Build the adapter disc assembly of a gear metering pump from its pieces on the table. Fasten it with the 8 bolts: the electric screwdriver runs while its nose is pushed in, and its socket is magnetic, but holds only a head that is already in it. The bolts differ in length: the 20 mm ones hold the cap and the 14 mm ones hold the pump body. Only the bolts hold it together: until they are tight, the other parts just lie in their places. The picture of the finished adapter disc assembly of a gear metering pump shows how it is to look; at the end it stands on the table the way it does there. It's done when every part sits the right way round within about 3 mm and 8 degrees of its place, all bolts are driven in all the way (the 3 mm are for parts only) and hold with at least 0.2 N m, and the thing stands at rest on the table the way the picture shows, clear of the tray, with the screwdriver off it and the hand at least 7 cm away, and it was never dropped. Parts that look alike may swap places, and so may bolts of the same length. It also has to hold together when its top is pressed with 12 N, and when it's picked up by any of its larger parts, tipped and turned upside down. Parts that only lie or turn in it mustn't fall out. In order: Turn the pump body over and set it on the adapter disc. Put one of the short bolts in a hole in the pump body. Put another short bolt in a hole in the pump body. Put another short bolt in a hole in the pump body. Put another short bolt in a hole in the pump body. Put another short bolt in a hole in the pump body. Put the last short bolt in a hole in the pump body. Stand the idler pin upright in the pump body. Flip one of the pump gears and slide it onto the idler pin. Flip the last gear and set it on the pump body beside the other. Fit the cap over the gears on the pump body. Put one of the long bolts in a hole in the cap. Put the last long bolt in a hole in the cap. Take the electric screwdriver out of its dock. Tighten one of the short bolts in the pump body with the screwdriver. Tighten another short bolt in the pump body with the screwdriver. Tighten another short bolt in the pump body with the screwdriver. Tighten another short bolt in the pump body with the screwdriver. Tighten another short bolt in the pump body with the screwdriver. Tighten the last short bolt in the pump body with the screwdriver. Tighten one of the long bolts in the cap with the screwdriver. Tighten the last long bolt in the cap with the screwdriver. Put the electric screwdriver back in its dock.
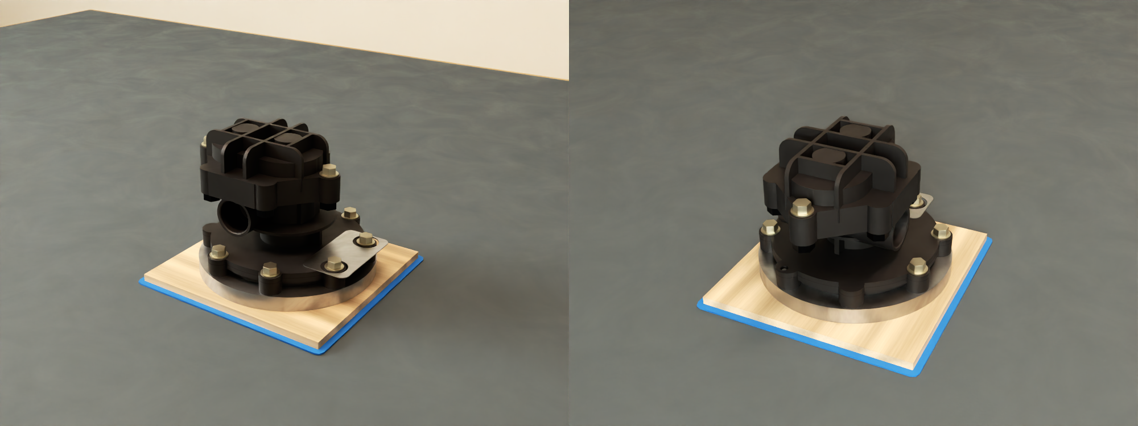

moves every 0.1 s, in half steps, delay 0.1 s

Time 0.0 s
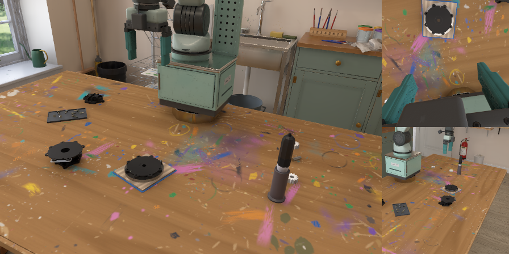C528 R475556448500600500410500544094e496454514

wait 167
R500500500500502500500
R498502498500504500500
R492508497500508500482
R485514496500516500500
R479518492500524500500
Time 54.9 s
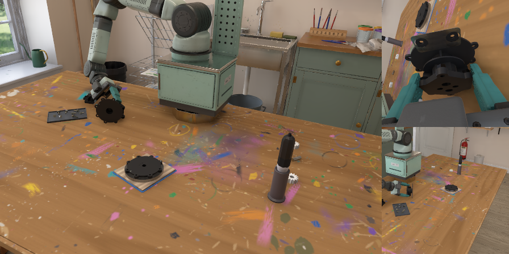C528 R429623517545540420430571496073e426525586

R500480496502500502500
R499472492506500501500
R502470482510500503500
R505472469519500504500
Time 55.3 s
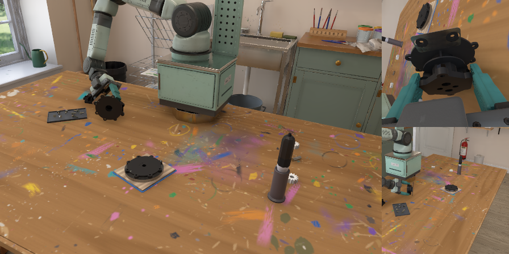C528 R429619516545543421429570498073e427520585

R506476459527500505500
R507482453531500507500
R510488449533500506500
R512488446535500506500
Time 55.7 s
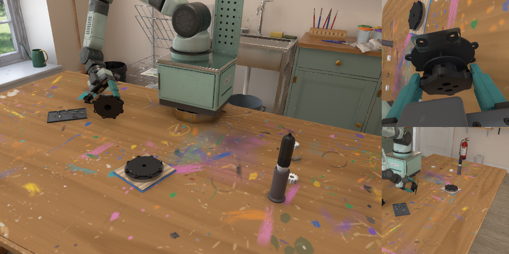C528 R430615509543556429427568508073e426505573

R512488448535500508500
R513488450535502510500
R515488450535502510500
R517488450535502508500
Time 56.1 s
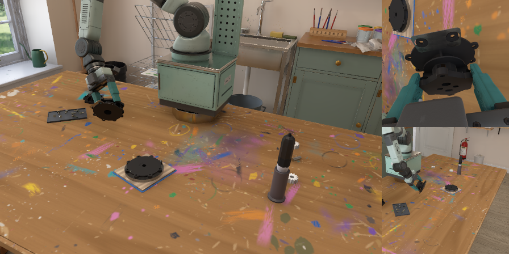C528 R433612496538577449422557528073e428491552

R517486450535502508500
R518488446535502508500
R518496444533502508500
R520504440531502509500
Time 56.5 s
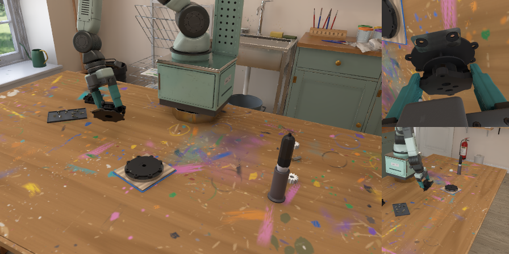C528 R437609485532590471420542543073e437480525

R523510435531504505500
R527512433530504501500
R535510432532504498500
R539506433532504498500
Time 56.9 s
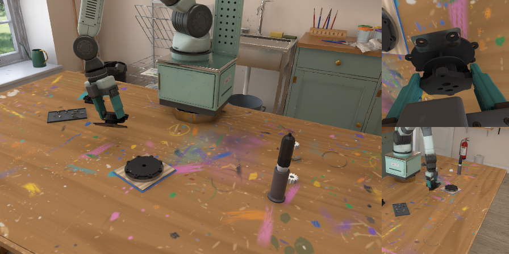C528 R442611471528596493420528553073e450481498

R541502433534504496500
R543498433536504494500
R547496434535504492500
R547496434533504492500
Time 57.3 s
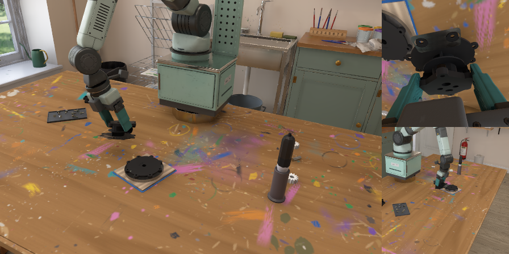C528 R451612457531594516422515561073e464488478

R544500443530502495500
R539502451524502497500
R528504465518502498500
R518506478512502497500
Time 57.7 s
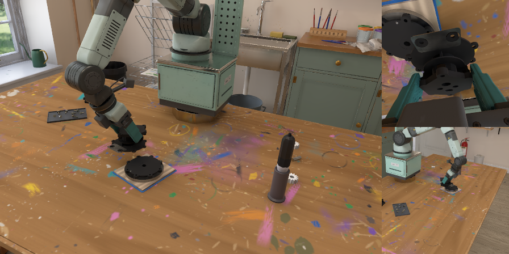C528 R460611444535586536424503565073e473499466

R509508489506500497500
R504506496502500500500
hold
hold
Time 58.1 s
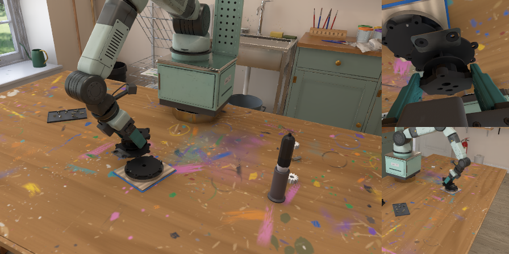C528 R463613441536584541424500565073e474504463

hold
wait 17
R506502497
R511506493
R522512483502500500500
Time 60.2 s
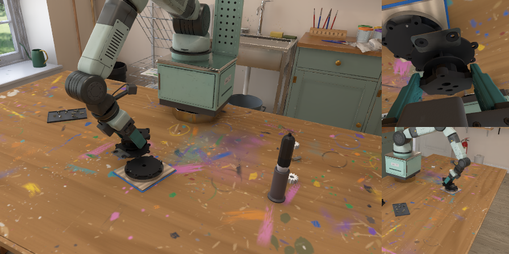C528 R463613441536584541424500565073e474504463

R530518477
R533524474
R532526476
R522522483
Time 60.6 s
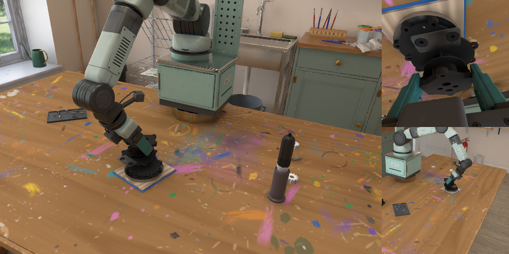C528 R469617436536583542424500565073e477509460

R511518491
R504512496
R502508498
R500506496
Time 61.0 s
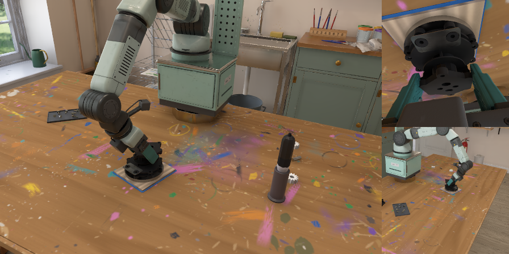C528 R472621434536583542424500565073e478512458

R500504496
R500502498
R502502500
R502500502
R500500504
